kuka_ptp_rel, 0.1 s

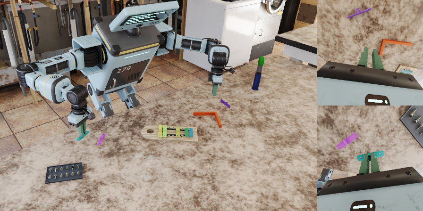R joints 118 87 -88 114 -91 88 1, 409 -472 73, -1 0 -100, 43 -90 0, 7. L joints 115 46 -75 96 86 -101 97, 550 268 112, 0 0 -100, 75 -66 0, 14. Torso joints 321. Base. Camera 1480 -896 915, -66 54 -53, 62 78 3

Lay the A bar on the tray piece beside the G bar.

R: PTP_REL {A1 1.46, A2 -3.45, A3 -2.12, A4 -0.31, A5 -0.10, A6 -0.03, A7 2.11}
R: GRIP(0.0)
L: PTP_REL {A1 -0.50, A2 -0.03, A3 -0.24, A4 -0.17, A5 -0.25, A6 0.43, A7 -0.15}
SET_torso({t1 3.9})
